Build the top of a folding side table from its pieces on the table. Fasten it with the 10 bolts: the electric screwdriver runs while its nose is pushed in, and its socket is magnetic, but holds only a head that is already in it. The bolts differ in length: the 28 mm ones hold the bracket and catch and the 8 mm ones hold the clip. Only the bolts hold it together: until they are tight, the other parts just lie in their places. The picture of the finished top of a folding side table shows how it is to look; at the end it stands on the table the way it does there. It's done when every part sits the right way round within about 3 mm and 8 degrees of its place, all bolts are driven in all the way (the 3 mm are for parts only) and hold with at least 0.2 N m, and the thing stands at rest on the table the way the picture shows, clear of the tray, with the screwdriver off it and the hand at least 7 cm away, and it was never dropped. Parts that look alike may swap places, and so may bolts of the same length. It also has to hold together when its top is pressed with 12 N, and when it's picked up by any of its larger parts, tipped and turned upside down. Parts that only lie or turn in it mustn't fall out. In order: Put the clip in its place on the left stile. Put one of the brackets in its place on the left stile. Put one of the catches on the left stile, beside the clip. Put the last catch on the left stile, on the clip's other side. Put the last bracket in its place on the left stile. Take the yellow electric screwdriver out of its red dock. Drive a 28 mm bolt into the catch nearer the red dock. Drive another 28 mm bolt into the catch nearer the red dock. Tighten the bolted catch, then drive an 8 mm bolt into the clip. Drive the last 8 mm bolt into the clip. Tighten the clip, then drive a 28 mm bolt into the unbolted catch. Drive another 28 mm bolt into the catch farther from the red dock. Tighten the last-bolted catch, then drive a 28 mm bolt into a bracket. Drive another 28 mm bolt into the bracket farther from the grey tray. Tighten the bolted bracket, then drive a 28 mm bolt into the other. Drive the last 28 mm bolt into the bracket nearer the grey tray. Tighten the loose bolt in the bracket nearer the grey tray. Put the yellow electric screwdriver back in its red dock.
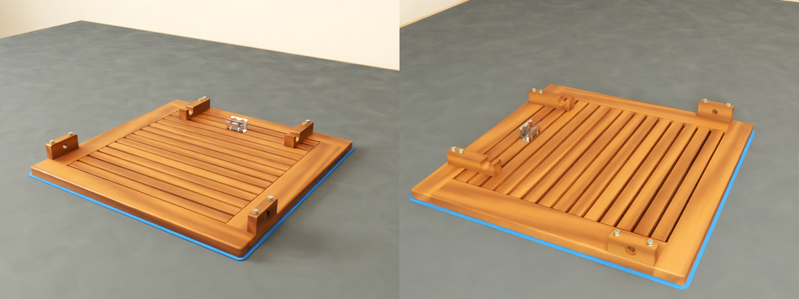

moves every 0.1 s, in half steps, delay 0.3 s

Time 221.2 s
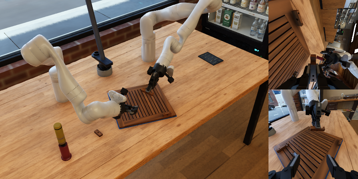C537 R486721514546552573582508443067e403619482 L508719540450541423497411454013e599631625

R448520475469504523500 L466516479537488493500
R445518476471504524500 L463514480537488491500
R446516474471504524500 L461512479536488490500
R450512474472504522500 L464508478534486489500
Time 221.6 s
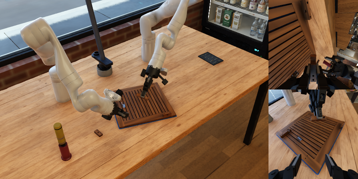C537 R475727508537573558578509438061e403607492 L501723535457561433498426433013e576611614

R453508473473504520500 L463510480531486490500
R455512474473504520500 L466506477529486490500e349474481
R456518477473504520500 L471508477529486490500
R457524479474504518500 L471510477532486489500
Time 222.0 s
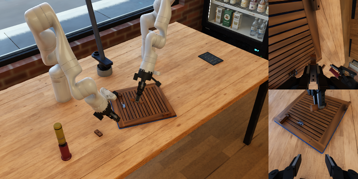C537 R463730502526588540575508434061e406597503 L494726531466578448501445417013e546598607

R458528478471506519500 L467512480533486487500
R461530479471506519500 L470516484531486486500
R466528484474504517500 L470520484529484485500
R473522487481502513500 L474526485530484483500
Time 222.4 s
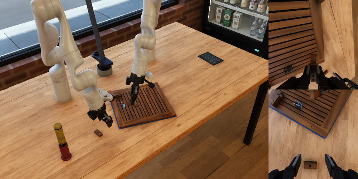C537 R453734497513597520571505430061e411591513 L486728526476591465508466406013e519595603

R484516492487502509500 L475530484528486482500
R493510497492502507500 L478532485525486485500
L481536489521488488500
R499502502 L488536492515492492500
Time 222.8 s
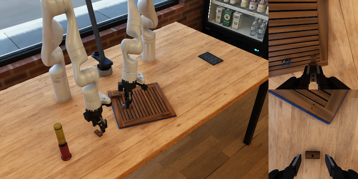C537 R445739493503600503568500427061e419590520 L479730522488598483517485403013e499603596

L492532494509496495500
L497524496505498498500
L497518501
L499510502
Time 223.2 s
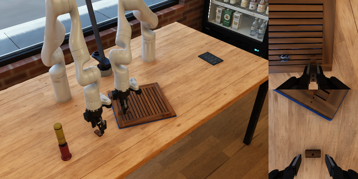C537 R444741492500600499567499426061e422590522 L475737520498600498524498403013e489616588

hold
hold
hold
hold
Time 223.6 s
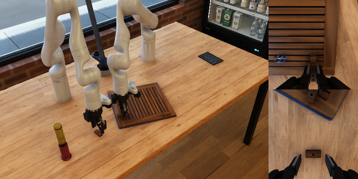C537 R444741492500600499567500426061e423591522 L475740519499600500525500403013e488620585

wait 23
R500504500 L500502500
R499508497 L500504500
R498516499 L500508500
R501520498 L498510499
R502518501 L499508497
